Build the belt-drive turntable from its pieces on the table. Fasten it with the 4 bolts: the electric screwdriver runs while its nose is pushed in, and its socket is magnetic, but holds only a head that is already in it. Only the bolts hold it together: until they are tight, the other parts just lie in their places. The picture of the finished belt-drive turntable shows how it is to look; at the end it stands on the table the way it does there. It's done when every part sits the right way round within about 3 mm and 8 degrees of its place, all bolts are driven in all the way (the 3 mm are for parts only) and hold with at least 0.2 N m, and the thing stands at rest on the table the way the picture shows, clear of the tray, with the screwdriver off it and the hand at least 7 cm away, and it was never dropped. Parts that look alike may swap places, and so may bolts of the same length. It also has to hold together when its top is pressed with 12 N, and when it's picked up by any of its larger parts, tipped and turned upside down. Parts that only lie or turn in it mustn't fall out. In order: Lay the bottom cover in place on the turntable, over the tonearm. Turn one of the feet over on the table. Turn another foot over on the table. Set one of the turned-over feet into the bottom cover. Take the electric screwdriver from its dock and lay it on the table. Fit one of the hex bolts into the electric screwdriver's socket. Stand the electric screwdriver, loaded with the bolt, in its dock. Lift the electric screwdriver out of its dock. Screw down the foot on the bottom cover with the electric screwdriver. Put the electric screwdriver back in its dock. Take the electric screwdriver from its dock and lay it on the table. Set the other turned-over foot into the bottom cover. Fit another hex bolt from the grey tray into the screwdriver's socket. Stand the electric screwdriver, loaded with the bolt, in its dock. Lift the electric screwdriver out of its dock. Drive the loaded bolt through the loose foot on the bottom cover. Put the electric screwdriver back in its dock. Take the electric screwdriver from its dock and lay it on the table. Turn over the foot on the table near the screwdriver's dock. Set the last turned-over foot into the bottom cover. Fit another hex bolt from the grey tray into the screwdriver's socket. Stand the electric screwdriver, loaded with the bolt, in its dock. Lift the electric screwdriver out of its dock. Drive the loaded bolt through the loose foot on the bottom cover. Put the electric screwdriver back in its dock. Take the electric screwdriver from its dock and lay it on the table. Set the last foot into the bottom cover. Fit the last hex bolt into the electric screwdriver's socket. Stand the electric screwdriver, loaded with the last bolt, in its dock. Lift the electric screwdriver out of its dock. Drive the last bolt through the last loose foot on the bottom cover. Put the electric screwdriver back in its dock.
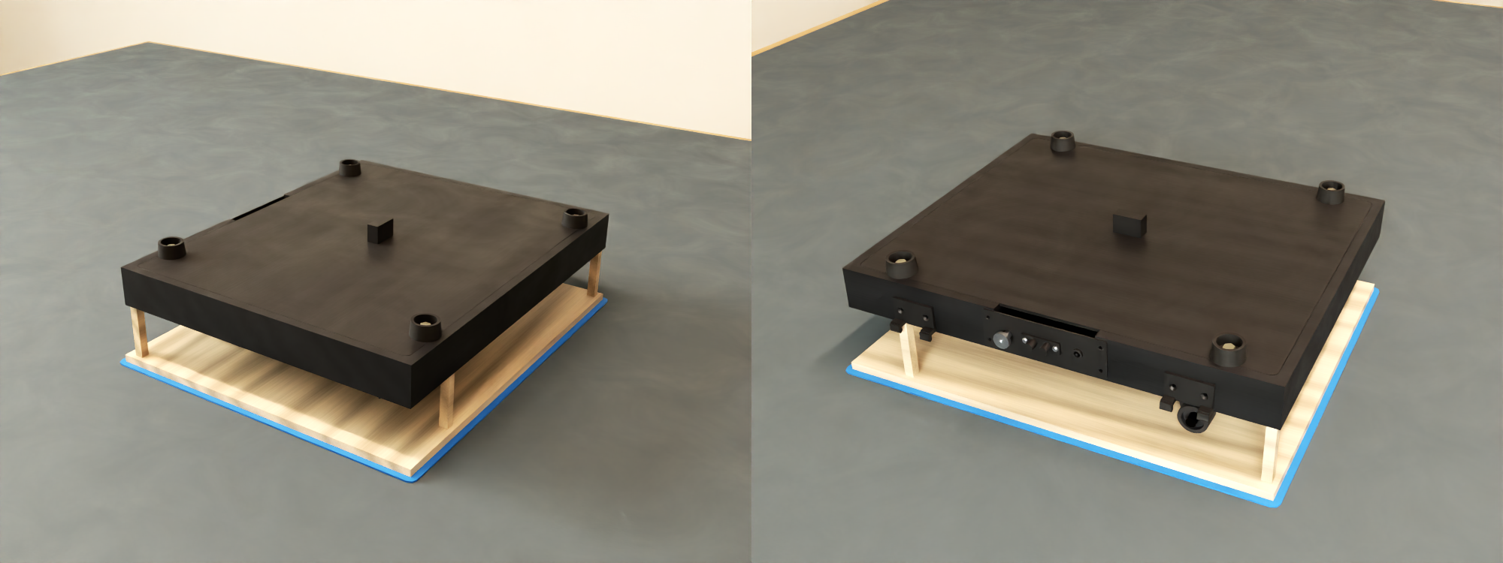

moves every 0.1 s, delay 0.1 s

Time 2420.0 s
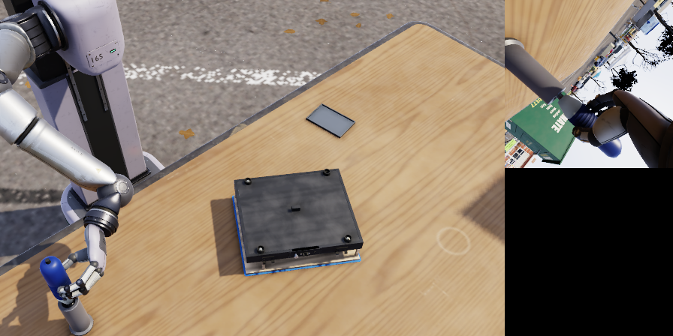C550 R418713361422514439561500421030t513520604i518563606m504563605r490563603e383658429

hold
R502501502
R501501502
R500501502e504498501
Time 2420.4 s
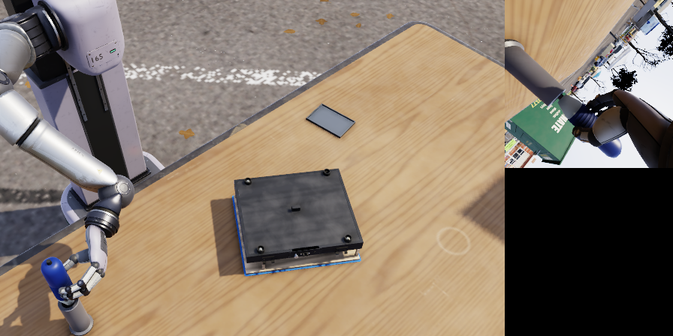C550 R418714361422514439561500421030t513520604i518563606m504563605r490563603e383659429

R500501502
R500501502e507496502
R501501502
R501501501
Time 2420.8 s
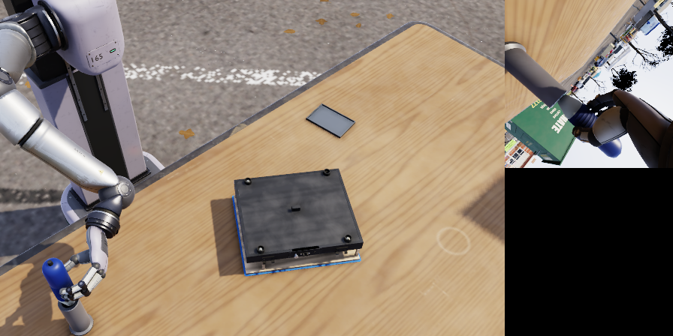C550 R418715362422514439561500421030t513520604i518563606m504563605r490563603e385658429

R501501501
R500498501
R500498502r501497499
hold
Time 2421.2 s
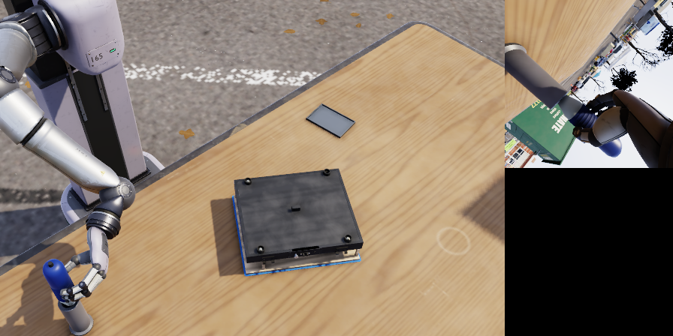C550 R419716361422514439561499421030t513520604i518563606m504563605r490563603e386658429

hold
Rr500498500
hold
hold
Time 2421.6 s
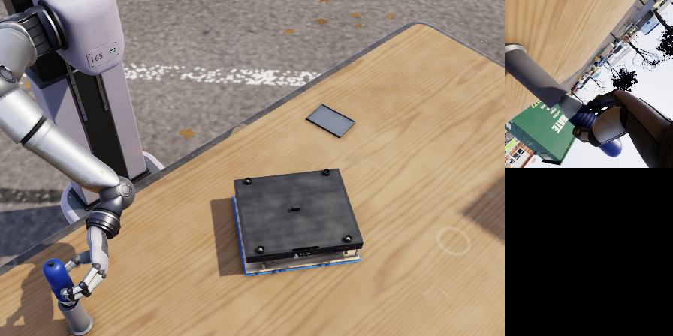C550 R419715361422514439561500421030t513520604i518563606m504563605r490563603e386658429

Ri499489498
hold
hold
hold
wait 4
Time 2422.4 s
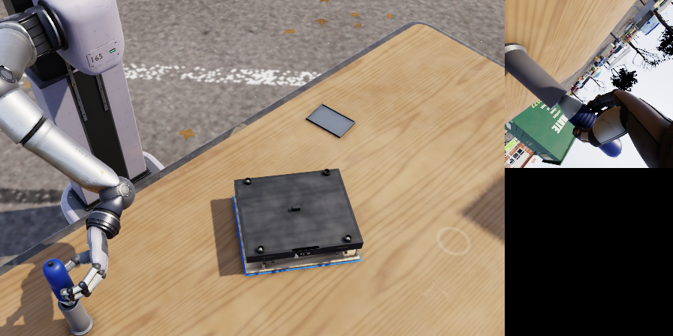C550 R418715361422514439561500421030t513520604i517563606m504563605r490563603e386658429

hold
hold
hold
hold
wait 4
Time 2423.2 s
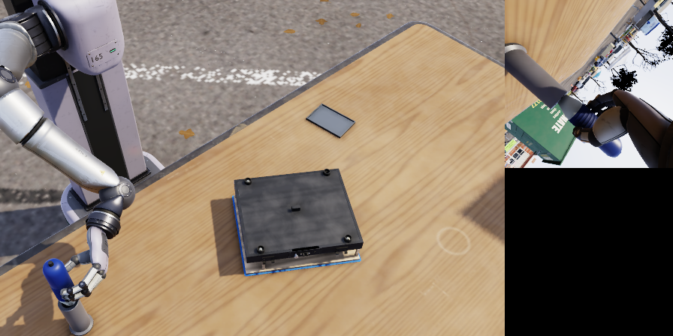C550 R418715361422514439561500421030t513520604i517563606m504563605r490563603e386658429

Rt500517495
hold
hold
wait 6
Ri500489498
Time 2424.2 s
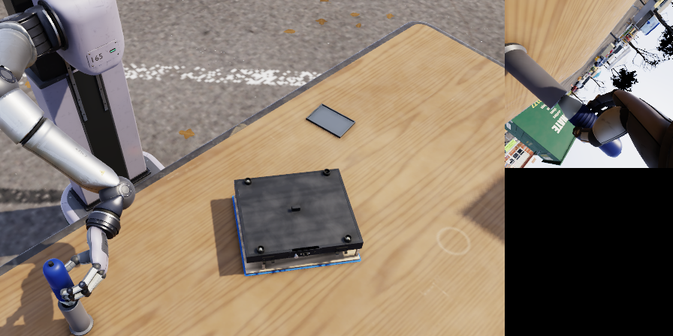C550 R418715361422514439561500421030t513520604i517563606m504563605r490563603e386658429

hold
hold
Rt501516495
hold
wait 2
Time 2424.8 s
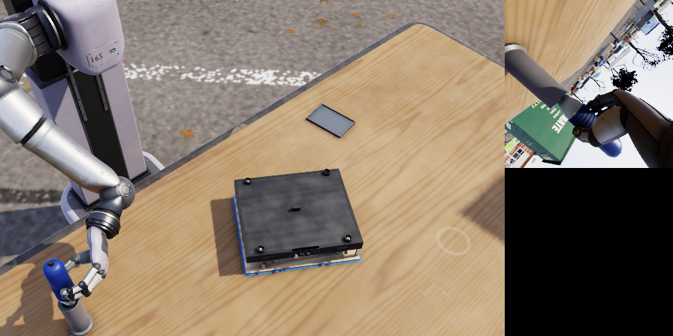C550 R418715362422514439561500421030t513520604i518563606m504563605r490563603e386658429

hold
hold
hold
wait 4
R501497501
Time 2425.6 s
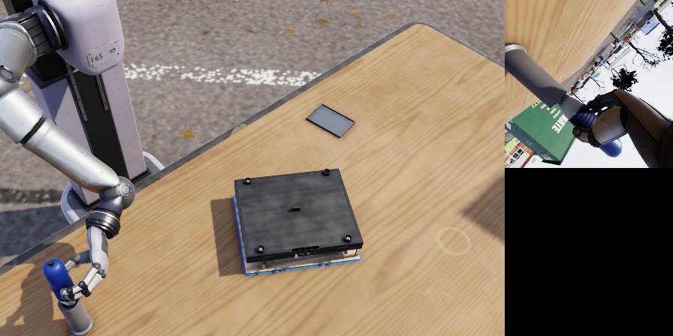C550 R418715362422514439561500421030t513520604i518563606m504563605r490563603e386658429

R501496501
R500496501
R499496502
R498497502
Rt499516496
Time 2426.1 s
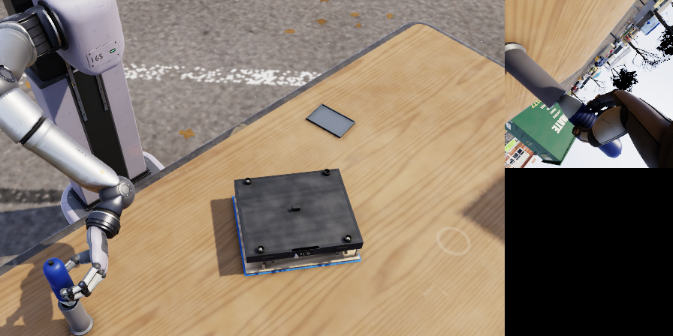C550 R418715361422514439561500421030t514520604i518563606m504563605r490563603e385657429

hold
hold
hold
hold
hold
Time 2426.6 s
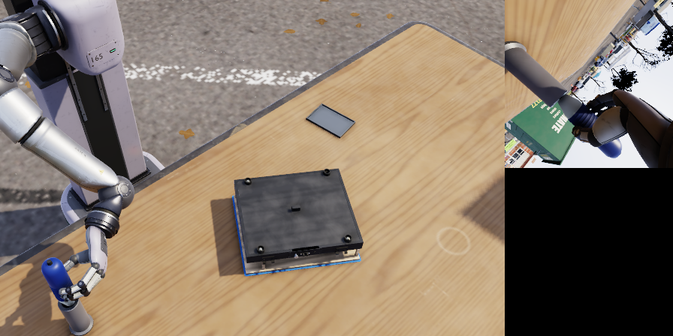C550 R418715361422514439561500421031t514520604i518563606m504563605r490563603e385657429

hold
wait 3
Rt498517496
hold
R500498502
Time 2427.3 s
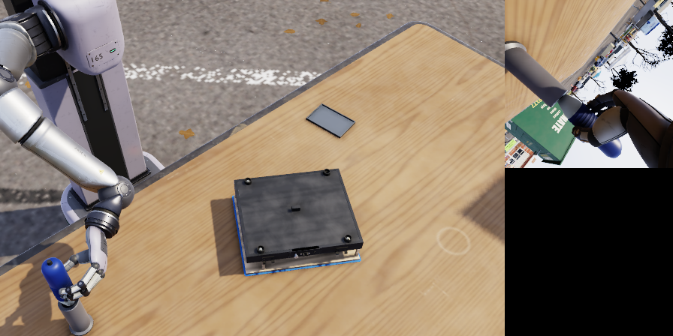C550 R418715361422514439561500421030t514520604i518563606m504563605r490563603e385657429

hold
R500499502
R500500501
R500501501
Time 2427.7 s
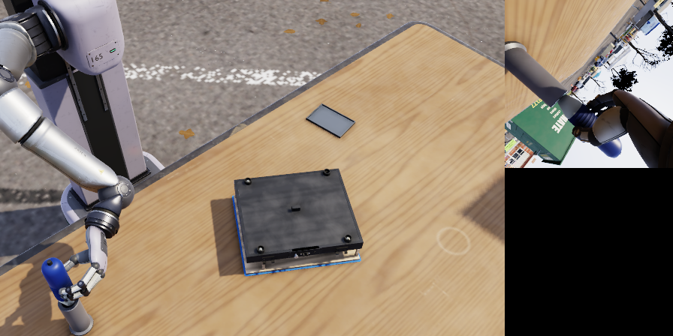C550 R418715362422514439561500421031t513520604i518563606m504563605r490563603e385657429

R500501501
R500501502
R500501502
R500501502
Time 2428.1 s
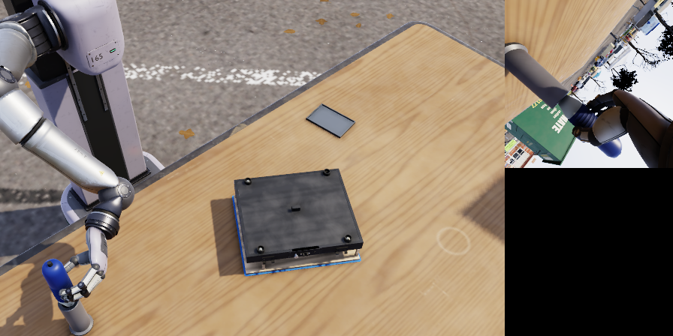C550 R418716361422514439561500421031t513520604i518563606m504563605r490563603e386658429

R500501501
R500502501t499517495
R500498501
hold
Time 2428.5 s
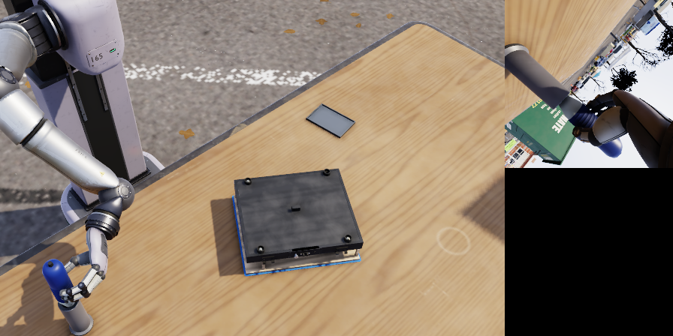C550 R418716361422514439561499421030t512520604i517563606m504563605r490563603e386658429

hold
hold
hold
hold
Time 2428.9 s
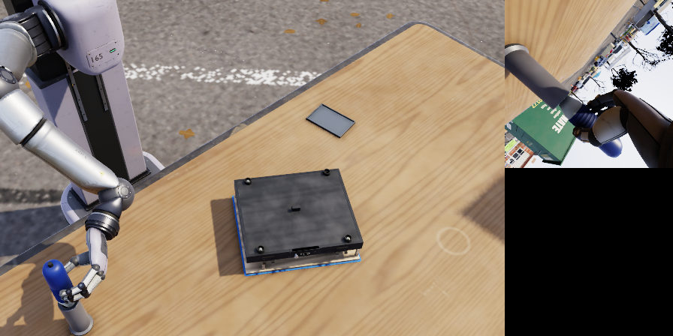C550 R418716361422514439561500421030t513520604i518563606m504563605r490563603e386658429

hold
hold
hold
hold
hold
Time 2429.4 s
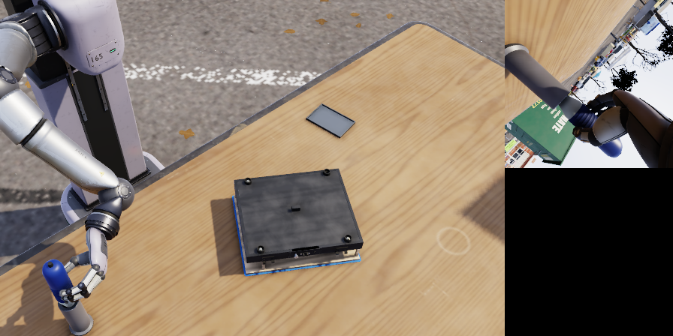C550 R418716361422514439561500421030t513520604i518563606m504563605r490563603e386658429

hold
hold
hold
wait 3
Rt500517495r499497500
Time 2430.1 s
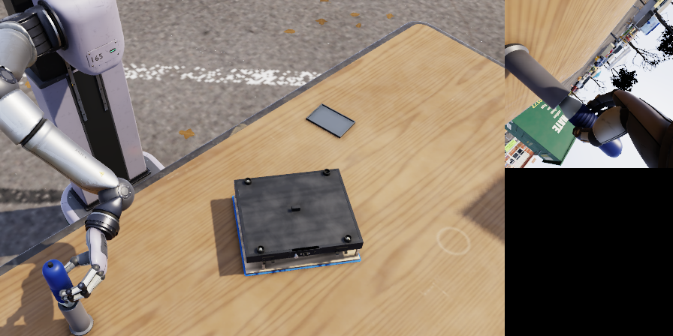C550 R418716361422514439561500421030t513520604i518563606m504563605r490563603e386658429

hold
hold
hold
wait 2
Rr501497499
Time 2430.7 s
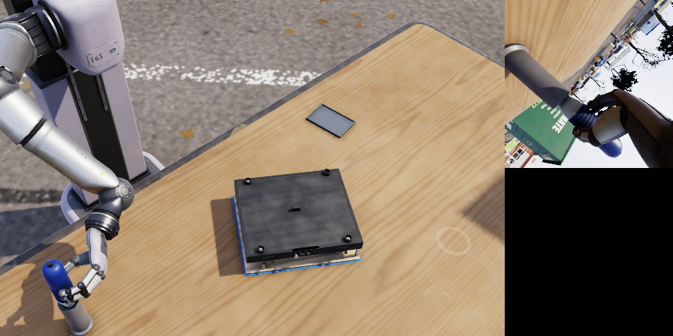C550 R418716361422514439561500421030t513520604i518563606m504563605r489563603e386658429

Rm499496499
hold
hold
Rr500498500
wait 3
Rr500497499
hold
hold
Rr500498500
hold
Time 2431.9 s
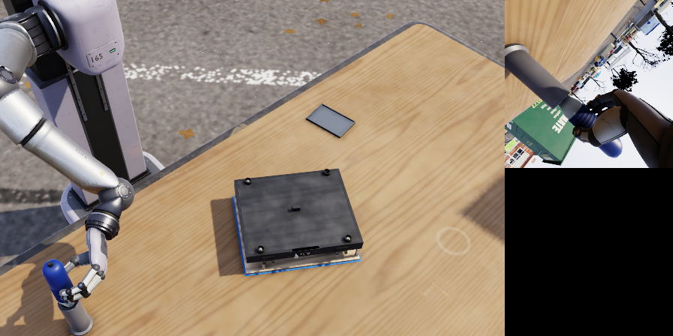C550 R418716361422514439561500421030t513520604i518563606m503563605r490563603e386658429

hold
hold
Rm501496500
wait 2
Ri500489498
Rm500496499
hold
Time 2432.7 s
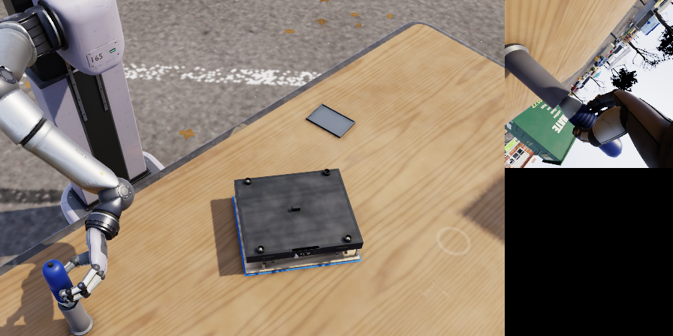C550 R418716361422514439561500421030t513520604i518563606m504563606r490563603e386658429

Rr500497499
hold
hold
Rr500498500
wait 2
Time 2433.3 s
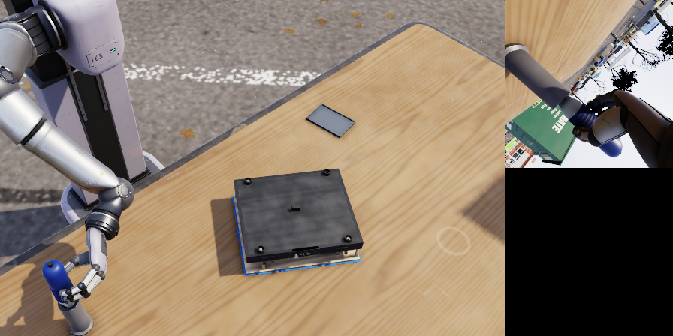C550 R418716361422514439561500421030t513520604i518563606m504563605r490563603e386658429

Rt500516495
hold
hold
hold
hold
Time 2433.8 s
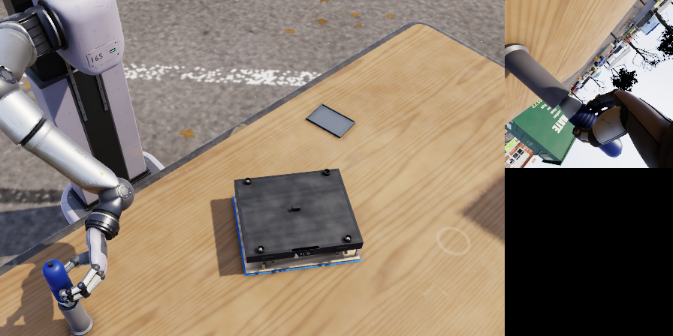C550 R418716361422514439561500421030t513520604i518563606m504563605r489563603e386658429

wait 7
Rr500497499
hold
Rm500495499
Rr500498500
hold
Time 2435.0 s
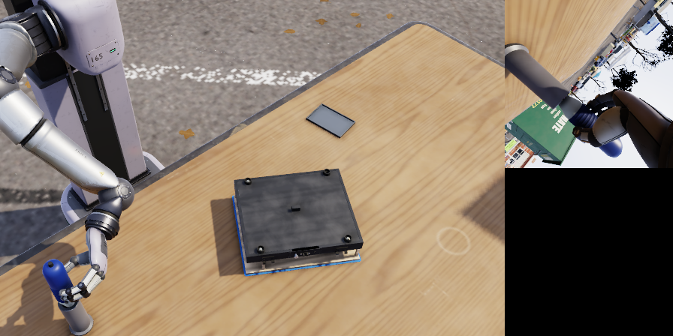C550 R418716361422514439561500421030t513520604i518563606m504563605r489563602e386658429

hold
hold
hold
hold
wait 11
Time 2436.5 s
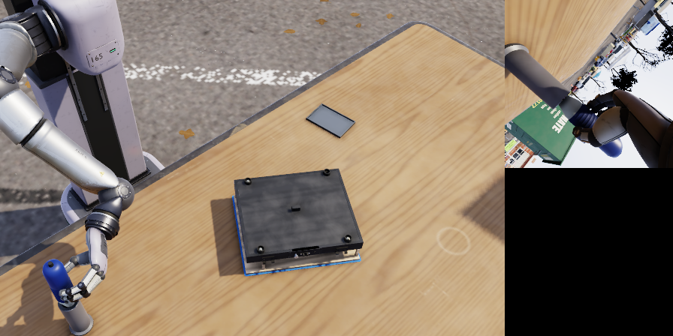C550 R418716361422514439561500421030t513520604i518563606m504563605r489563603e386658429

hold
hold
hold
hold
hold
Rt499516496
hold
hold
Rr501497500
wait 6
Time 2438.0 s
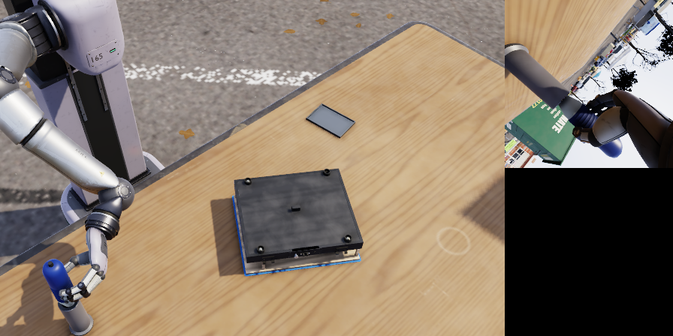C550 R418716361422514439561500421030t513519604i518563606m504562605r490562603e386658429

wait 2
Rr500497499
Rt500517496
hold
Rr500498500
Rm500496498
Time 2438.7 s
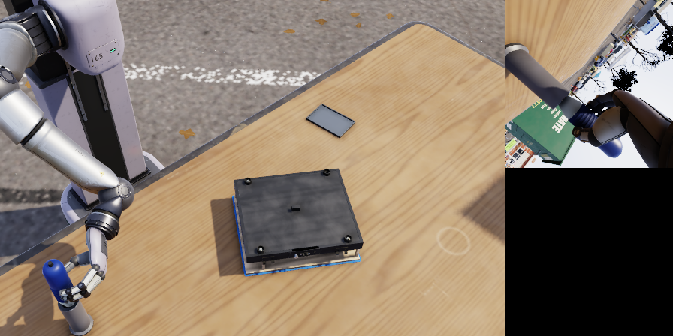C550 R418716361422514439561500421030t513519604i518562606m504562605r490562603e386658429

hold
hold
Rr500497499
hold
hold
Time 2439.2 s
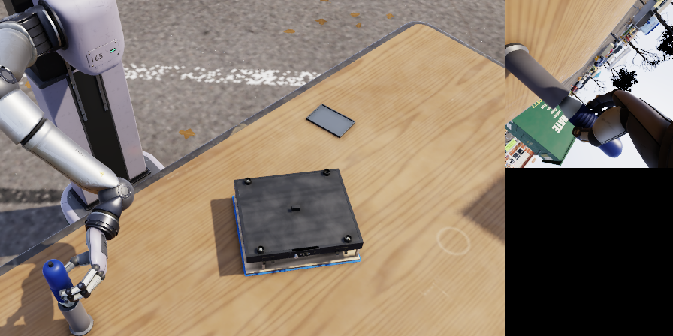C550 R418716361422514439561500421030t513519604i518562606m503563605r490562602e386658429

Rr500498500
hold
Rt500517495
hold
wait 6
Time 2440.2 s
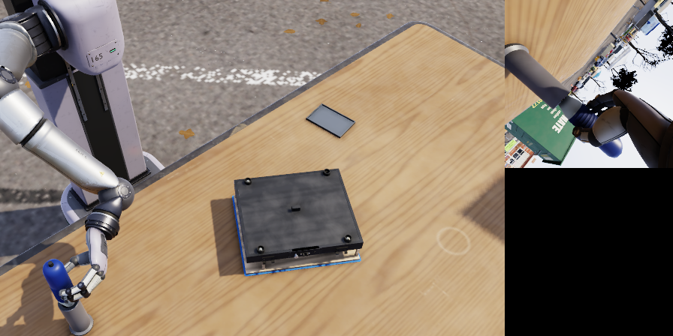C550 R418716361422514439561500421030t513520604i518563606m503563605r490562603e386658429

Rr500497499
hold
hold
Rr500498500
hold
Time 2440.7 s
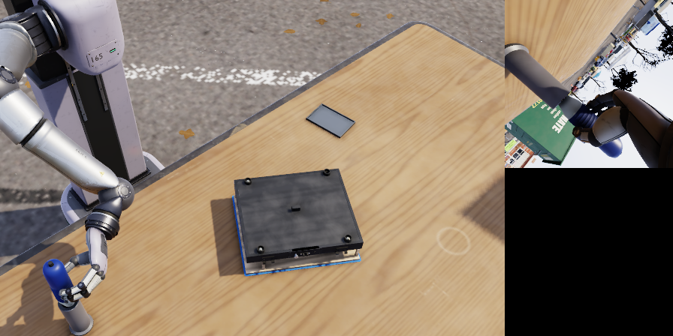C550 R418716361422514439561500421030t513520604i518562606m503563605r490562602e386658429

hold
hold
hold
hold
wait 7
